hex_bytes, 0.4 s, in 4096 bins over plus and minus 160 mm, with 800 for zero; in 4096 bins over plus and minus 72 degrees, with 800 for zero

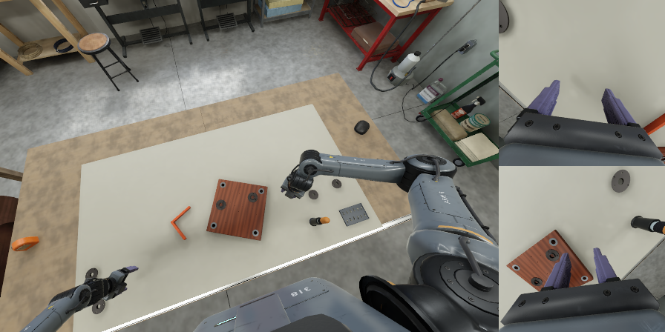R 190 793 174, 0 100 0, 84 1 -54, 44. L -582 950 -214, 0 100 0, 38 0 92, 80. Base. Camera 1023, 0 93 36, 100 0 0

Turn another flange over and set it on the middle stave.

800800800800800800887800800800800800800262637C527FD
